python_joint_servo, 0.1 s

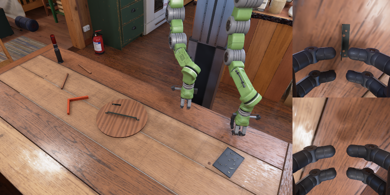R joints -41 6 28 62 41 -121 -123, 415 90 842, -2 -2 -100, -90 -43 3, 14, tips 18 -15 130, 18 15 130, -18 15 130, -18 -15 130. L joints 33 -10 27 73 35 -109 -152, 383 395 781, 0 0 -100, 90 44 0, 14, tips 18 15 131, 18 -15 130, -18 -15 131, -18 15 130. Torso joints 799. Base. Camera 1267 400 1710, -61 -42 -68, -56 83 0
right.servo_j([-0.707, 0.099, 0.494, 1.079, 0.721, -2.108, -2.155])
right.gripper.move(0.014)
right.move_thumb(0.018, -0.015, 0.130)
right.move_index(0.018, 0.015, 0.130)
right.move_middle(-0.018, 0.015, 0.130)
right.move_ring(-0.018, -0.015, 0.130)
left.servo_j([0.578, -0.182, 0.476, 1.278, 0.608, -1.910, -2.645])
left.gripper.move(0.014)
left.move_thumb(0.018, 0.015, 0.131)
left.move_index(0.018, -0.015, 0.130)
left.move_middle(-0.018, -0.015, 0.131)
left.move_ring(-0.018, 0.015, 0.130)
torso.move(0.799)
base.move(0.000, 0.000, 0.000)

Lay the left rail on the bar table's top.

left.servo_j([0.563, -0.164, 0.445, 1.250, 0.590, -1.852, -2.659])
left.move_index(0.018, -0.015, 0.131)
left.move_ring(-0.018, 0.015, 0.131)
